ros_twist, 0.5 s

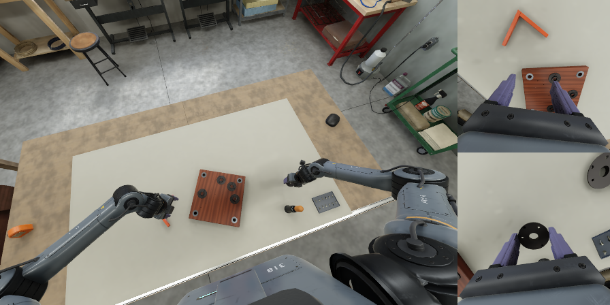R 261 -435 78, 0 3 -100, -41 -91 -3, 60. L 321 244 230, 0 -4 -100, 77 -64 3, 72. Base. Camera 213 -17 1023, 35 -11 -93, -30 -95 0

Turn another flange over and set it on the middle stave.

right_twist: {linear: {x: 0.049, y: 0.174, z: 0.065}, angular: {x: 0.63, y: 0.01, z: -0.09}}
right_gripper: {position: 0.056}
left_twist: {linear: {x: 0.031, y: -0.099, z: -0.003}, angular: {x: -1.04, y: -0.01, z: -0.06}}
left_gripper: {position: 0.060}
cmd_vel: {linear: {x: 0.000, y: 0.000}, angular: {z: 0.000}}
